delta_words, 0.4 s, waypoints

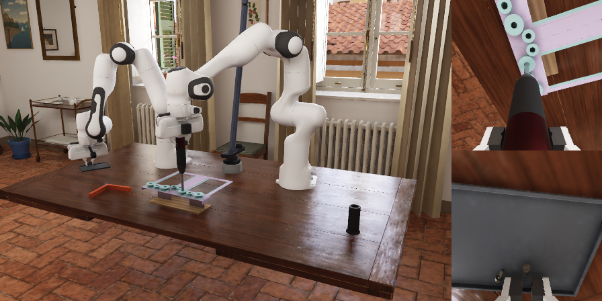R -746 647 2117, 0 100 0, -83 0 -56, 7. L -179 393 1529, 0 100 0, 75 0 67, 37. Camera 669, 0 27 96, 100 1 0

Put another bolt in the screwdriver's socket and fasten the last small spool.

R down 5 tipaway 0 open 1 L up 1 tipaway 0 close 10
